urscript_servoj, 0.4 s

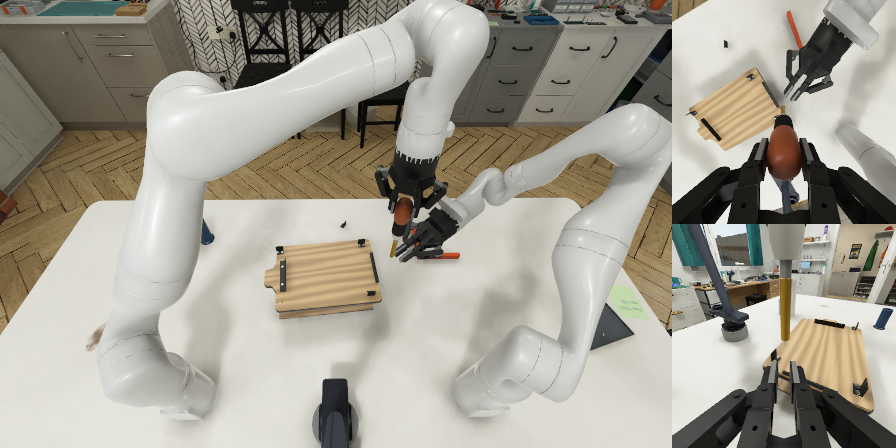R joints -32 59 -29 101 -30 80 147, 357 -183 926, -52 82 -25, 85 53 0, 13. L joints 54 34 -14 49 7 97 -40, 332 -143 1129, 0 -1 -100, -41 -91 1, 34. Camera -84 -1 1581, 63 -1 -77, -1 -100 0
servoj([-0.5520, 1.0348, -0.5024, 1.7671, -0.5162, 1.3926, 2.5598]) # right
rq_move(216) # right
servoj([0.9349, 0.5933, -0.2450, 0.8589, 0.1302, 1.6925, -0.7025]) # left
rq_move(153) # left

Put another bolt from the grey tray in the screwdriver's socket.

servoj([-0.3034, 0.8516, -0.4853, 1.5690, -0.4181, 1.3317, 2.3897]) # right
servoj([0.7789, 0.3818, -0.2548, 1.1943, 0.0861, 1.5692, -0.5969]) # left
rq_move(254) # left
